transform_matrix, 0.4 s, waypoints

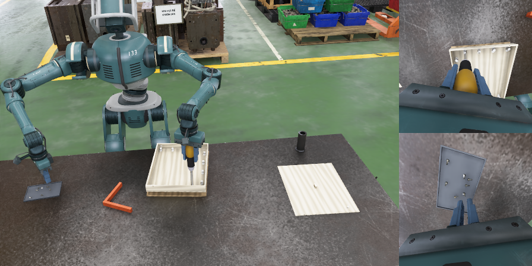R 479 -343 47, 0 0 -100, -82 -57 0, 10. L 584 291 182, 1 -1 -100, -42 -91 1, 36. Base. Camera 1708 281 1035, -84 4 -55, 7 100 -4
right matrix: 0.566 -0.825 0.004 0.479 -0.825 -0.566 -0.002 -0.343 0.004 -0.002 -1.000 0.047; gripper: 0.010
left matrix: 0.907 -0.421 0.014 0.584 -0.421 -0.907 -0.015 0.291 0.019 0.007 -1.000 0.182; gripper: 0.036
base: 0.000 0.000 0.000

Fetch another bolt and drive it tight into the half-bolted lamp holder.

left matrix: 0.910 -0.414 0.015 0.584 -0.414 -0.910 -0.016 0.293 0.020 0.008 -1.000 0.183; gripper: 0.000
